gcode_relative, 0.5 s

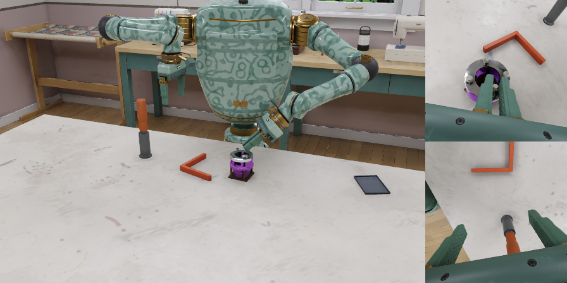R 440 -200 242, 0 -1 -100, 96 -28 0, 96. L 510 62 105, 19 -74 -65, -97 -26 1, 11. Base. Camera 1846 183 705, -90 -16 -40, -17 99 -1

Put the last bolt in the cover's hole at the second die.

T2 G91 G1 X-2.1 Y6.1 Z-1.0 A-14.4 B-3.9 C0.5 S0.5
